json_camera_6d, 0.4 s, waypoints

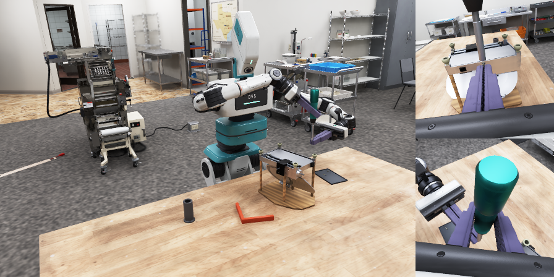R 495 -112 1458, 76 65 -2, -31 33 -89, 31. L 496 14 1516, -83 37 -42, -53 -27 81, 2. Base. Camera 768, -5 -94 -34
{"right": {"position": [0.495, -0.112, 1.458], "rotation": [0.569, -0.685, -0.455, -0.309, 0.335, -0.890], "gripper": 0.031}, "left": {"position": [0.496, 0.014, 1.516], "rotation": [-0.183, -0.891, -0.416, -0.529, -0.268, 0.805], "gripper": 0.002}, "base": [0.000, 0.000, 0.000]}

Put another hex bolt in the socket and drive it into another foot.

{"right": {"position": [0.495, -0.103, 1.463], "rotation": [0.570, -0.684, -0.456, -0.310, 0.335, -0.890], "gripper": 0.000}, "left": {"position": [0.496, 0.014, 1.516], "rotation": [-0.183, -0.891, -0.416, -0.529, -0.268, 0.805], "gripper": 0.000}, "base": [0.000, 0.000, 0.000]}
